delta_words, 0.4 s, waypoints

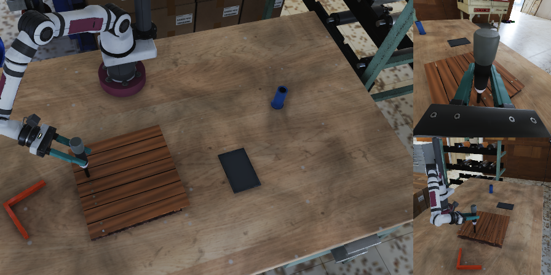R -261 1036 559, 93 31 -22, -23 0 -97, 29. Camera 1210, 7 85 52, 100 -8 0

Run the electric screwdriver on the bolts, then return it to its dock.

R up 2 away 1 ccw 3 close 29
